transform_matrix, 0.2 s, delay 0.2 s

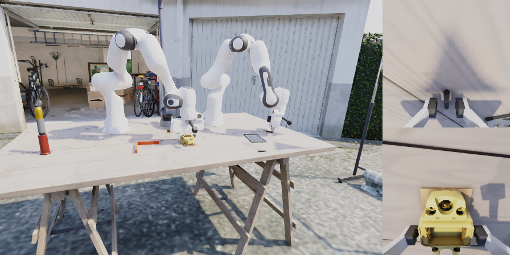R 410 25 42, 0 1 -100, 10 -100 -1, 80. L 376 665 28, -8 -11 -99, 81 -59 0, 26. Camera 1570 -379 448, -90 33 -28, 34 94 2
right matrix: 0.995 0.097 0.002 0.410 0.097 -0.995 0.006 0.025 0.003 -0.006 -1.000 0.042; gripper: 0.080
left matrix: 0.580 0.811 -0.080 0.376 0.803 -0.585 -0.114 0.665 -0.140 0.002 -0.990 0.028; gripper: 0.026

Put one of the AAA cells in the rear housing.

right matrix: 0.995 0.096 0.002 0.411 0.096 -0.995 0.007 0.025 0.003 -0.007 -1.000 0.045
left matrix: 0.583 0.808 -0.081 0.376 0.800 -0.589 -0.114 0.664 -0.139 0.002 -0.990 0.020
